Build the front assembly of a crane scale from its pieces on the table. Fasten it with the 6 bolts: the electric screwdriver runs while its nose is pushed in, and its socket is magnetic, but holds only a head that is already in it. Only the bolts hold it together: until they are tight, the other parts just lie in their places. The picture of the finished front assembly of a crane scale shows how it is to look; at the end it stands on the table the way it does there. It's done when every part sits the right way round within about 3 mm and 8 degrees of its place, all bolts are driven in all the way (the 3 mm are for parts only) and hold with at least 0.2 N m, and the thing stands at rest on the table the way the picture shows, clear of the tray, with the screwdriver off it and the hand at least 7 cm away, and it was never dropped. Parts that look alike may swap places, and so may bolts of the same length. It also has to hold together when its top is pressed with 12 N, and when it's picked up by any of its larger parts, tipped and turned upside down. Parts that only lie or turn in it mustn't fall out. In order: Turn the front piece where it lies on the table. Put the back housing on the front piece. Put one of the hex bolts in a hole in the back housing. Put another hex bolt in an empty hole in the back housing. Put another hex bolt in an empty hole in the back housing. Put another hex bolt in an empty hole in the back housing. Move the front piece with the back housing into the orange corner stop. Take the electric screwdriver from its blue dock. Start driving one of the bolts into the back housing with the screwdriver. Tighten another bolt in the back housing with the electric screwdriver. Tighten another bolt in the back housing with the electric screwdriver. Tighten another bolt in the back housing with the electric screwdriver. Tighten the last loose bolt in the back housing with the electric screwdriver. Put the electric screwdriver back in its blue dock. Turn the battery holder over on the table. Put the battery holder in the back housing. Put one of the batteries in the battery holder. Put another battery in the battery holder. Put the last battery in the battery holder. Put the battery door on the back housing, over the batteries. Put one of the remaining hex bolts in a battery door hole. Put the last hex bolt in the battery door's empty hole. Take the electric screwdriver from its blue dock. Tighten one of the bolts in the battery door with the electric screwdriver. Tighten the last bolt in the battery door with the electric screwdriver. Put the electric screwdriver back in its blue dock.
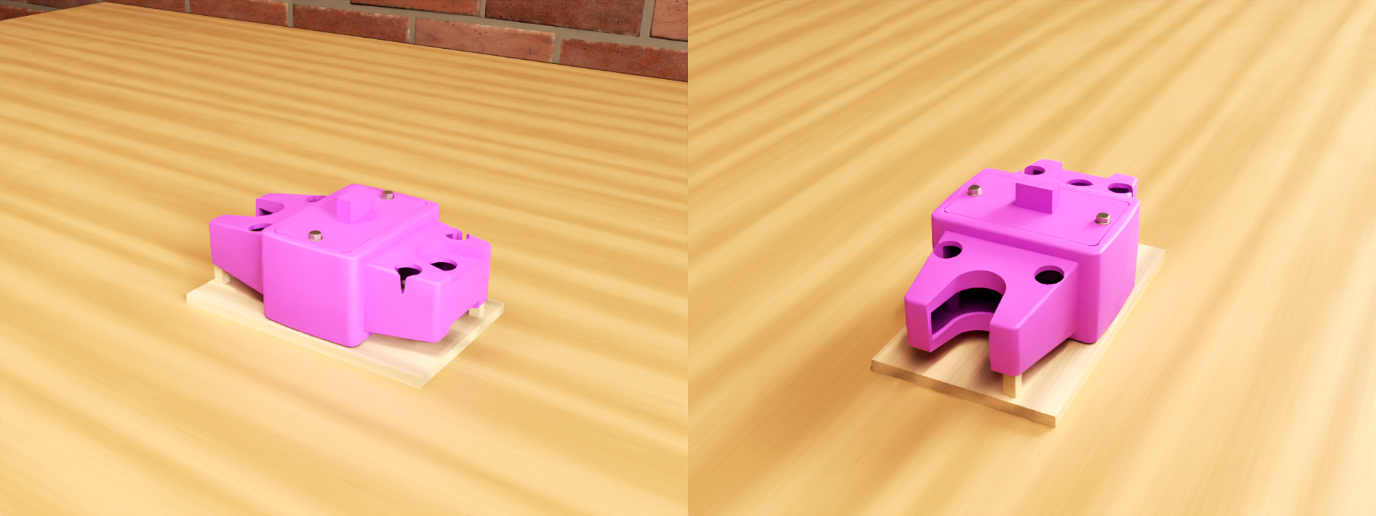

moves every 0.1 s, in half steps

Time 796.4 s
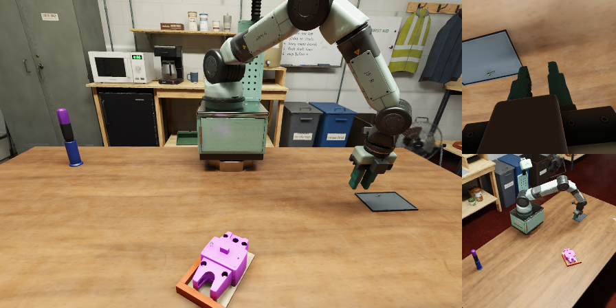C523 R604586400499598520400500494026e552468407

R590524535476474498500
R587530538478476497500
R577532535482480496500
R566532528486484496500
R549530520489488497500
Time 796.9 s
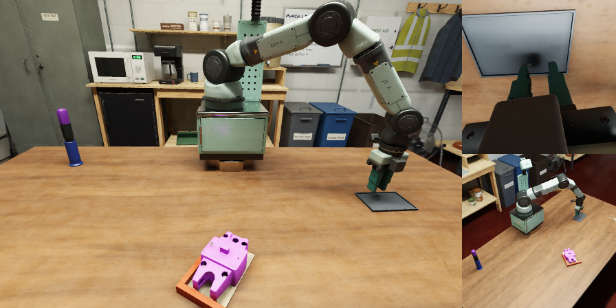C523 R625594408499600504403500475026e569476421

R532532515491492499500
R520526510495496497500
R509514503
hold
hold
hold
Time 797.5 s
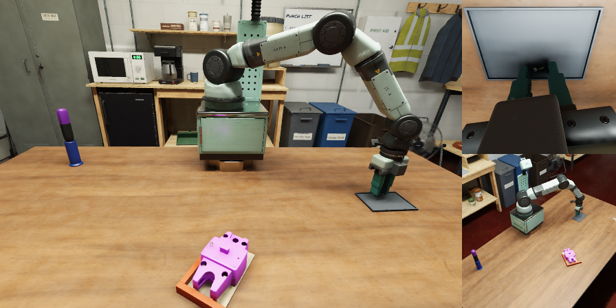C523 R628598410500600500404500473026e574481425

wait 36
R500500500500500500497
R501502497
R501504496500498500507
R500504494
R502504493
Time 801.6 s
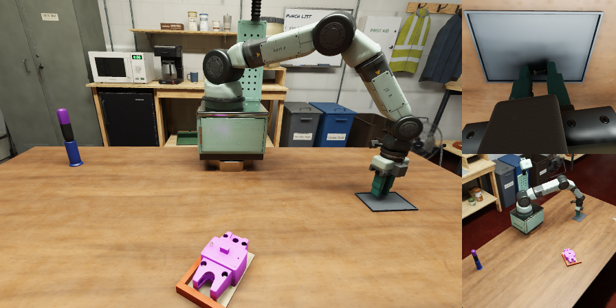C523 R628599409500600500404500472023e573482424

R502504493
R502506493
R501506496
R499508498
R499508498
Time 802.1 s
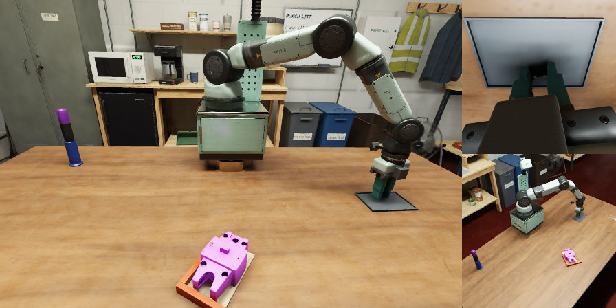C523 R629600408500600500404500472023e574484424

R499508498
R500506500
R500504500
R500506500
R500500500
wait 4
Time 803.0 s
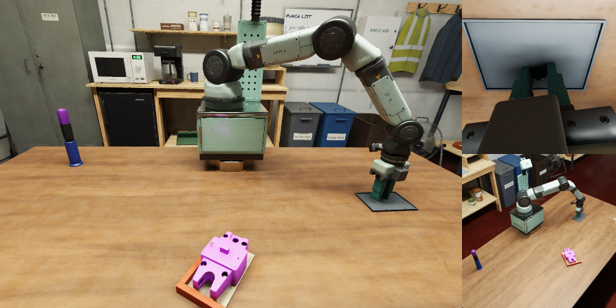C523 R628602407500600500404500472023e574485423

hold
hold
hold
R502500499500500500489
hold
R501500502
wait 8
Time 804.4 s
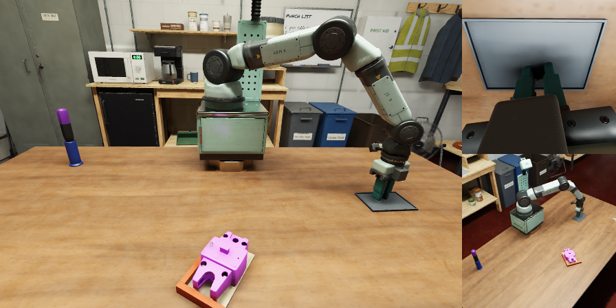C523 R629602408500600500404500472017e574485424

R499494498
R500484494
R499484490
R500498487
R501508489
